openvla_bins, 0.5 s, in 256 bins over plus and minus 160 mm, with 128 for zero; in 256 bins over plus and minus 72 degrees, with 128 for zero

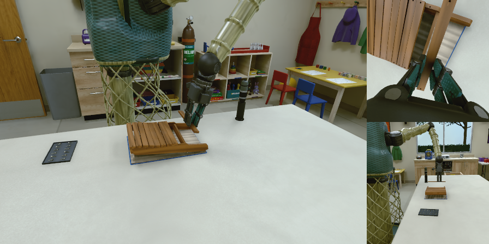R 32 -7 904, -28 89 36, 90 12 41, 20. Base. Camera 517, 2 -89 -45

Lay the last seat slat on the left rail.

92 154 136 126 131 130 33 128 128 128
